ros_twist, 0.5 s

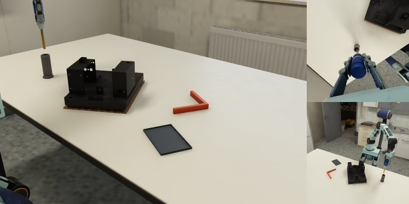R 471 330 273, 0 -1 -100, -39 -92 0, 36. Base. Camera -203 -953 514, 66 62 -42, 69 -73 0

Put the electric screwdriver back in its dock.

twist: {linear: {x: 0.001, y: 0.013, z: -0.002}, angular: {x: 0.00, y: 0.00, z: 0.01}}
gripper: {position: 0.027}
cmd_vel: {linear: {x: 0.000, y: 0.000}, angular: {z: 0.000}}
